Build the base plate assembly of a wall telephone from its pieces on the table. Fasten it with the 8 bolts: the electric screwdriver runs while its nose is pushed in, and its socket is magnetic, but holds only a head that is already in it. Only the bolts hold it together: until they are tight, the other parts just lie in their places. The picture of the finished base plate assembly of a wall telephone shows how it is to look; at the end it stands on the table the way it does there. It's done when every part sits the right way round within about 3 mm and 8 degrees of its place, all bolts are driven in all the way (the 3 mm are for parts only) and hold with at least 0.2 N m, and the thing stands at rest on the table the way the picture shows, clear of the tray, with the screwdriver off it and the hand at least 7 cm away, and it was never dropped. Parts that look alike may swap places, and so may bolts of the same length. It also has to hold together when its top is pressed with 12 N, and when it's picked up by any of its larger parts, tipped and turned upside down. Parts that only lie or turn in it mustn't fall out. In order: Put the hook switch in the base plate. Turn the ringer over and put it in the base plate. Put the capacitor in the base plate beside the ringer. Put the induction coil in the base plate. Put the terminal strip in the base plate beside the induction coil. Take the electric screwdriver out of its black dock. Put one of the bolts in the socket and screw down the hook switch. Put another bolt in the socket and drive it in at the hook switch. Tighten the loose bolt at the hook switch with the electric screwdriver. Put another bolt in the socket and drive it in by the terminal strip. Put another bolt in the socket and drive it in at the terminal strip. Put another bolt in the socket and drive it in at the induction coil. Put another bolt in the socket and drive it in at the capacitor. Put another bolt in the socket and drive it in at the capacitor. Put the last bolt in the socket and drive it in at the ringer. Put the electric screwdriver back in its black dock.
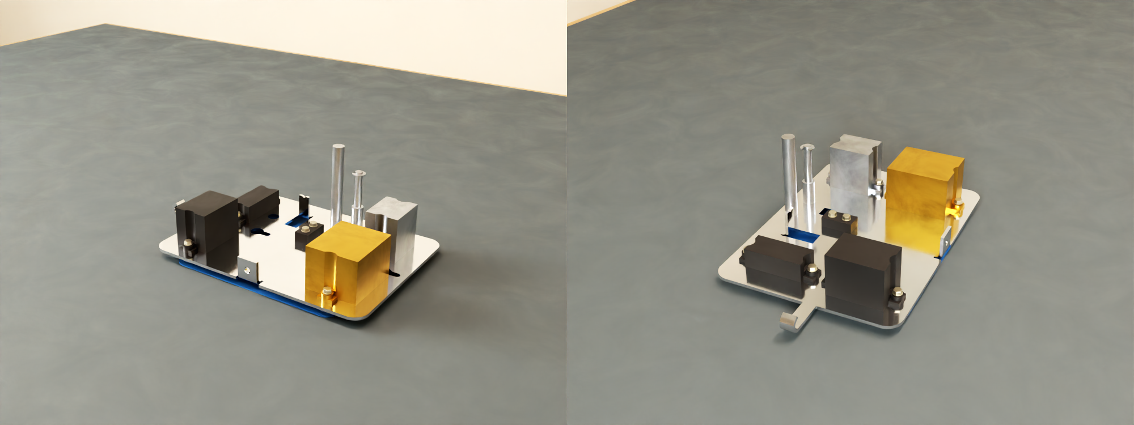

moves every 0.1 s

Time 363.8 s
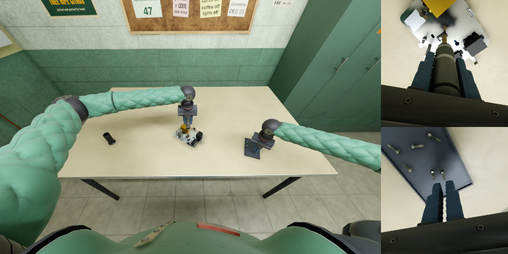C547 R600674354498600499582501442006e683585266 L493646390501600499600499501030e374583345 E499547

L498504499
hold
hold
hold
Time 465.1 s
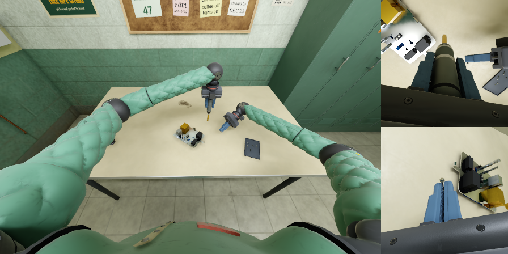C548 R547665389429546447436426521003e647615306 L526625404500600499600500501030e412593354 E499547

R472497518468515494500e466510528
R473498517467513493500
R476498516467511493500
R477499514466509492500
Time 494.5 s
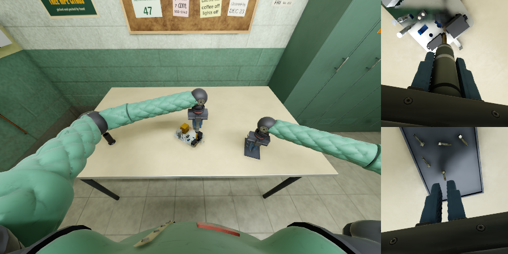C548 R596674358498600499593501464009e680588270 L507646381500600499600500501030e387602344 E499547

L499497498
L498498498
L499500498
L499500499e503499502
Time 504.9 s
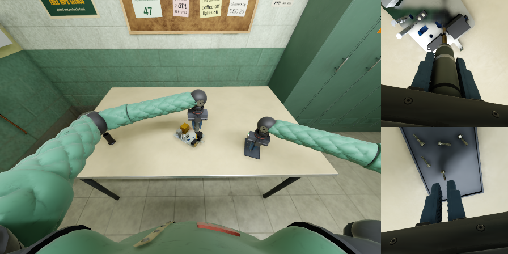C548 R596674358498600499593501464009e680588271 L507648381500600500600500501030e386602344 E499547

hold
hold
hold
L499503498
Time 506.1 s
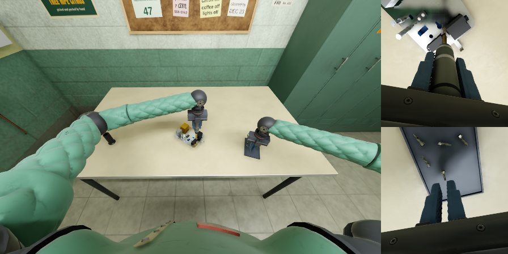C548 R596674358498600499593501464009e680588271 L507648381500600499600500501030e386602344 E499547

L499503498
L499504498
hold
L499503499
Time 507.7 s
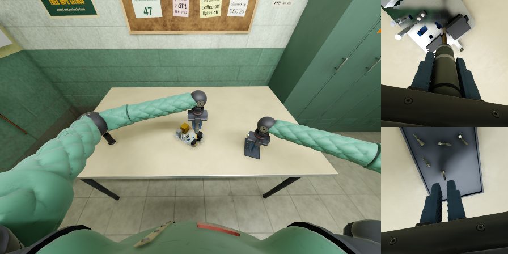C548 R596674358498600499593501464009e680588271 L507649381500600499600500502030e386603344 E499547

hold
L499503499
hold
L499504499
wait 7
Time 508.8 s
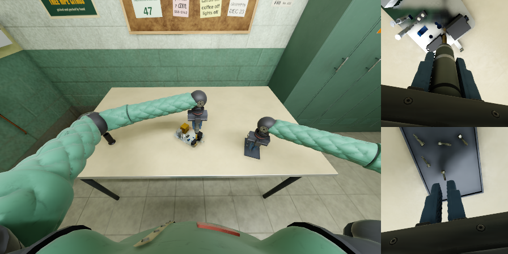C547 R596674358498600499593501464009e680588271 L507649381500600499600500501030e386603344 E499547

hold
hold
Le545615448
hold
L498505498
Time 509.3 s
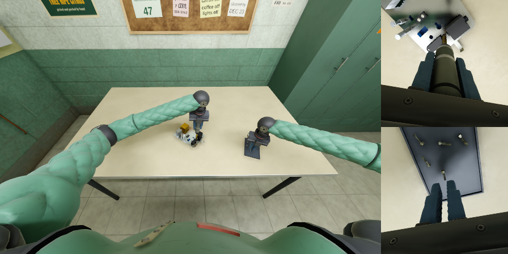C548 R596674358498600499593501464009e680588271 L508648381497600501600503500030e393618338 E499547

L495506499
L497504498
hold
hold
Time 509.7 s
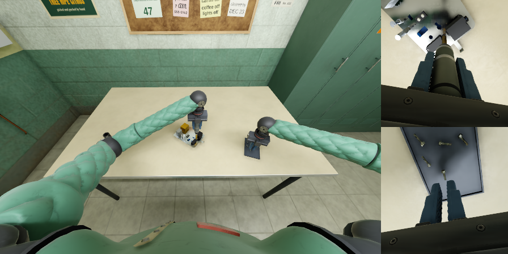C547 R595674358499600499593501464009e680588271 L507649381501600500600499501030e397631331 E499547

hold
hold
L499503498
hold
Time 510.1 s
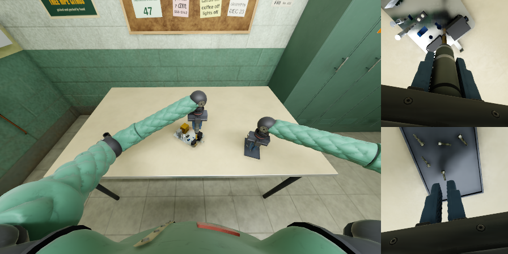C547 R595674358498600499593501464009e680588271 L506649381500600500600500501030e397631331 E499547

hold
hold
hold
hold
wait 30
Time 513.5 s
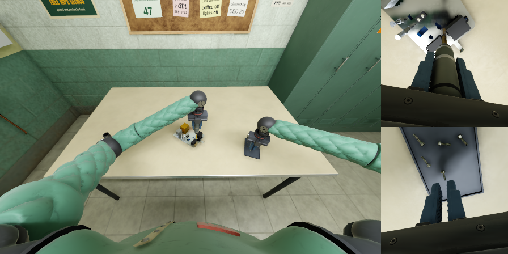C547 R595674358498600499593501464009e680588271 L506649381500600500600500501030e397631331 E499547

hold
hold
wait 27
R499500500 L500501498e501495504
R499503500 L500498498e499490507
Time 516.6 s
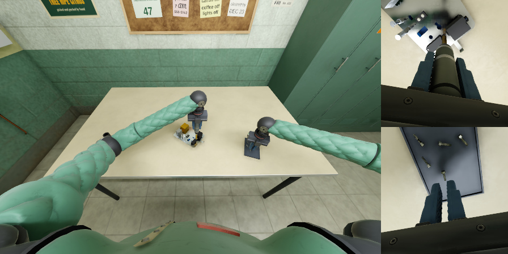C547 R595675358498600499593501464009e680588271 L507649381500600500600500501030e396630331 E499547

R499508499500499500500 L500495498e498488509
R500511498 L499493498e497486510
R500510498 L499488498e495479513
R500507498 L498482498e494474514
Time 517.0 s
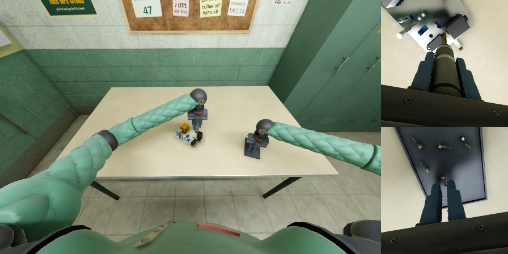C548 R595679358498600499594501465009e680589270 L507645381500600500600500501030e393624334 E499547

R500506499 L497481499e496475513
R499505499 L498486499e498482510
R499503500
R499501500 L499497500
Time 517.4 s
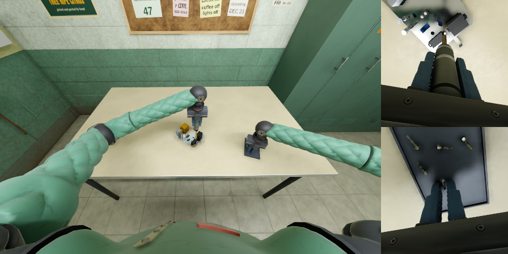C548 R596681358498600499594501465009e679590271 L506642381500600500600500501030e391616338 E499547

hold
R499499499500500500497
hold
hold
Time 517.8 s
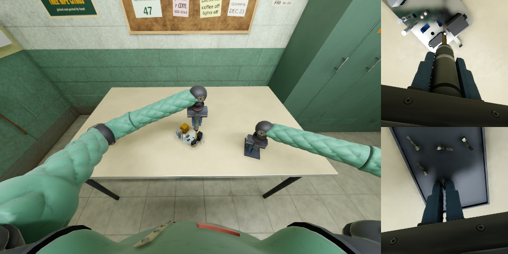C548 R596682358498600499594501465003e679591271 L506642381500600499600500501030e391616338 E499547

hold
R499499499500500500497
hold
hold
R499499500501500500509
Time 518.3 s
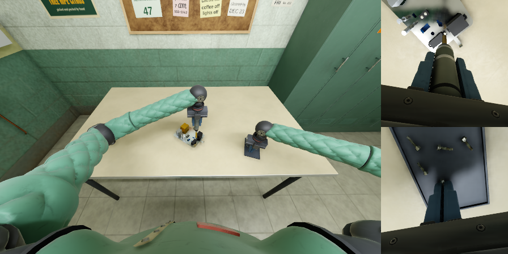C548 R596682358498600499594501465002e679591271 L506642381500600499600500501030e391616338 E499547

hold
hold
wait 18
R499498499
R499496498
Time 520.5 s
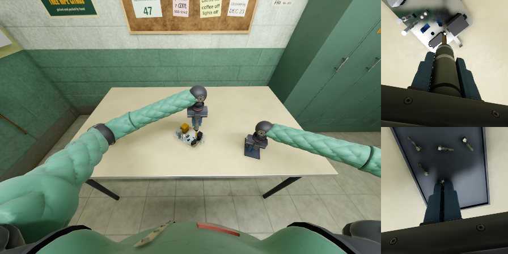C548 R596682358498600500594501465003e679590271 L506642381500600499600500501030e391616338 E499547

R499491498
R497486499499502500500
R493484502497508502500
R488485505495515504500
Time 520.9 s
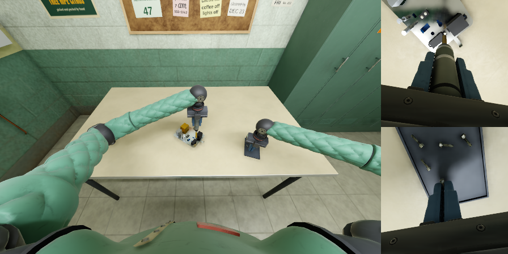C548 R595678358498600499593501463003e679590271 L506642381500600499600500501030e391616338 E499547

R483489509493523506500
R479492511491529508500
R478495512488533508500
R477495512486534507500
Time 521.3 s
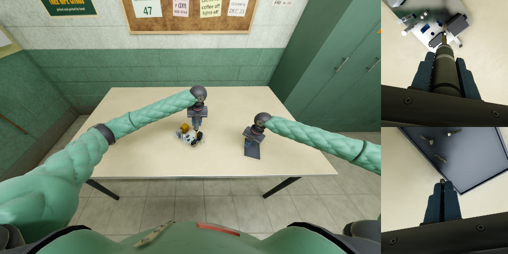C548 R587674363484598488569503427003e676594276 L506642381500600499600500501030e391616338 E499547

R476496512485533506500
R476495512485532505500
R477494513483531503500e483516522
R476493514481531503500
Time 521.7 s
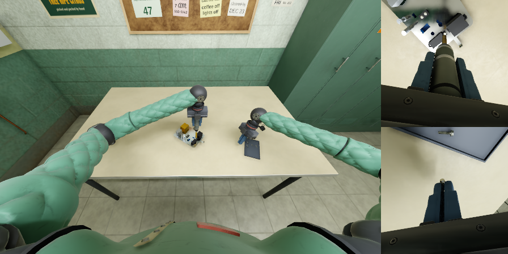C548 R578673367470593479534489406003e670601283 L506642381500600499600500501030e391616338 E499547

R475492514480531502500
R476493513479530501500
R476493513477530500500
R475494514476529499500
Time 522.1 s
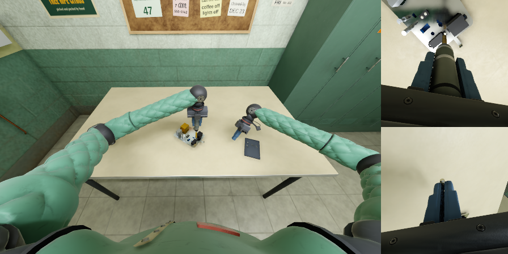C548 R567670374454582466486456411003e664607291 L506642381500600499600500501030e391616338 E499547

R476494515476527498500e478514524
R476494515474526498500
R477493515473525497500
R477492515472524497500
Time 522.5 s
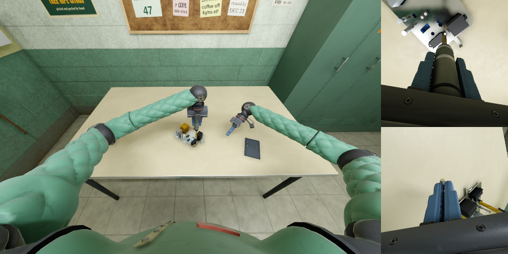C548 R557668381442569457456429445003e656611299 L506641380500600499600500501030e391616338 E499547

R477492515471523496500
R477493514470521495500e475509523
R477494514469520494500
R478494514469518493500
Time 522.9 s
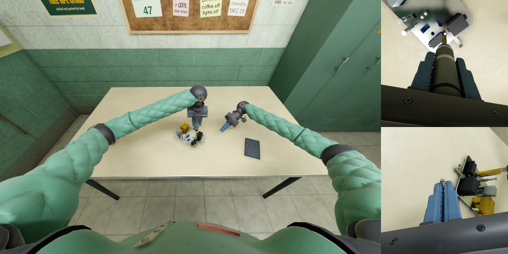C548 R548665388431553450441420496003e648615306 L506641380500600499600500501030e391616338 E499547

R478493513469516493500
R477491514467515493500
R478492513467513493500e471506523 L501496501e504495504
R478493512466512492500 L504493504e505488509
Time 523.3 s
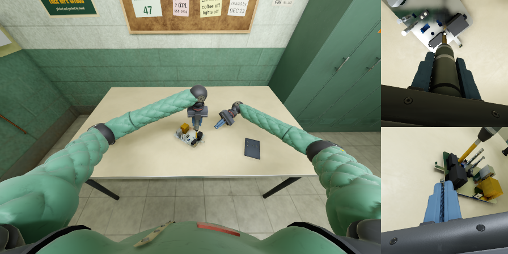C548 R540663394425537445437433539003e638618314 L507641380500600499600500501030e391615338 E499547

R478492514466510491500 L509488511e508474517
R478493514466508491500 L515482518e512461524
R479494513467507492500 L520476525e520461525
R481497511470505493500 L523474528
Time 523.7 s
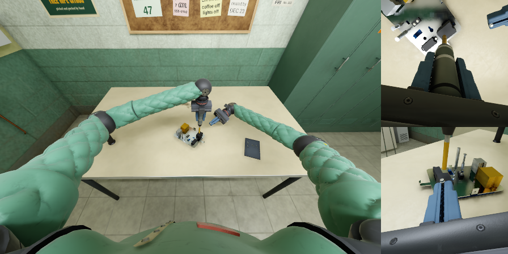C548 R531661401421515441439476576003e628619321 L513636388500600499600500501030e396602346 E499547

R486502508477504494500 L524473529
R490510505485502496500 L524473529
R494513501492501498500 L522477525
R497509499 L517486518
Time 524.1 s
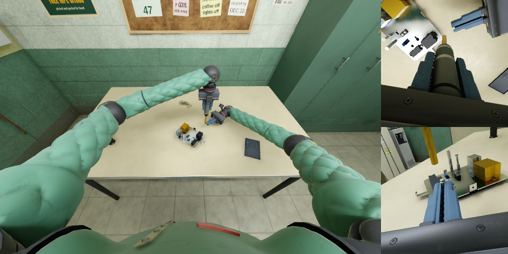C548 R526665403419505441441499581003e621622324 L523626400500600499600500501030e408594352 E499547

R499504499 L511494512
L505499506
R499499499500500499500
R499498499 L499499499
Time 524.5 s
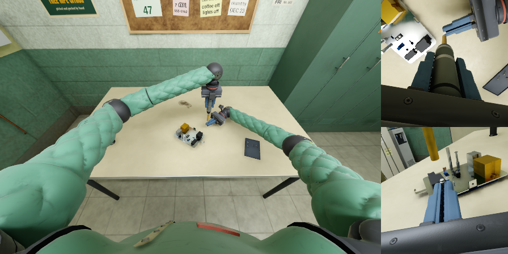C548 R526667403419505441441500581003e620623324 L526625404500600499600500501030e412593353 E499547

hold
hold
hold
hold
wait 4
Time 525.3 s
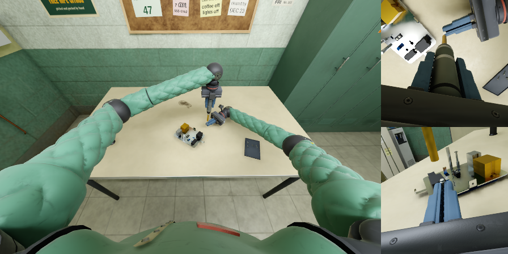C548 R526667403419505441441500581003e620623324 L526626404500600499600500501030e412593354 E499547

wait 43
L500498499
L500500499
L500503499
L499506500
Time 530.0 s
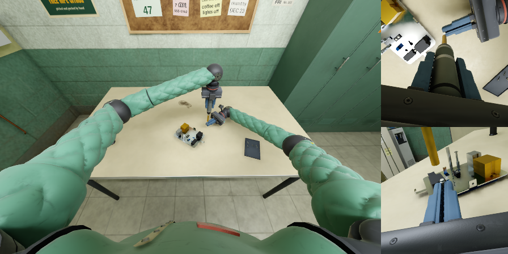C548 R526667403419505441441500581003e620623324 L527627404500600499600500501030e413594353 E499547

L499508500e504502500
L498508500
L498505500
L499503499
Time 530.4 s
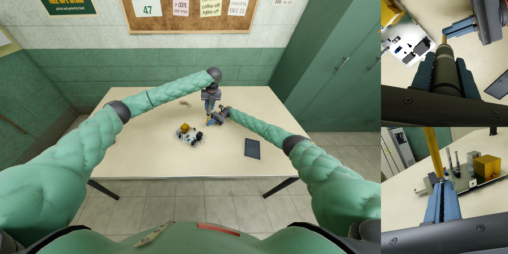C548 R526667403419505441441500581003e620623324 L526631404500600499600500501030e412595353 E499547

L499501499
L499500499
L499500500
L500501499
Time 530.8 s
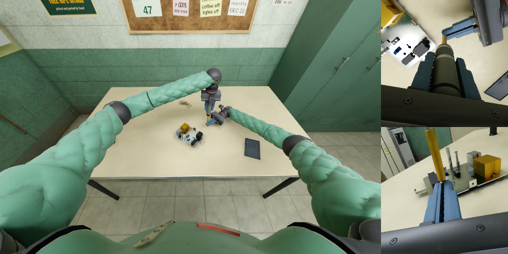C548 R526667403419505441441500581003e620623324 L527632405500600499600500501030e412596353 E499547

L500501499
L500501499
L499501499
L499502498
